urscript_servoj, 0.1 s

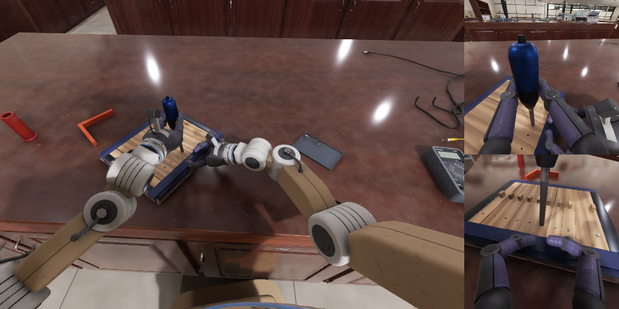R joints 34 -10 -9 55 -44 -25 86, 547 61 33, 47 78 -41, 86 -52 0, 14, tips 0 -15 130, 0 15 131. L joints 30 17 -52 104 20 -42 117, 568 68 167, 92 -35 -20, -34 -94 6, 12, tips 0 -9 150, 0 -39 157. Torso joints 441. Base. Head -8 50. Camera 104 -10 545, 63 -9 -77, -14 -99 0
servoj([0.5935, -0.1661, -0.1610, 0.9664, -0.7738, -0.4403, 1.5077]) # right
rq_move(227) # right
set_thumb([0.000, -0.015, 0.130]) # right
set_index([0.000, 0.015, 0.131]) # right
servoj([0.5269, 0.2922, -0.9028, 1.8080, 0.3410, -0.7244, 2.0484]) # left
rq_move(230) # left
set_thumb([0.000, -0.009, 0.150]) # left
set_index([0.000, -0.039, 0.157]) # left
set_torso([0.441])
set_base([0.000, 0.000, 0.0000])
set_head([-0.1382, 0.8737])

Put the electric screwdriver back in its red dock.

servoj([0.5880, -0.1662, -0.1595, 0.9864, -0.7793, -0.4519, 1.5169]) # right
rq_move(226) # right
set_index([0.000, 0.016, 0.131]) # right
servoj([0.5360, 0.2905, -0.8935, 1.8279, 0.3344, -0.7463, 2.0470]) # left
rq_move(255) # left
set_thumb([0.005, -0.058, 0.108]) # left
set_index([-0.005, 0.025, 0.140]) # left
set_head([-0.1365, 0.8737])
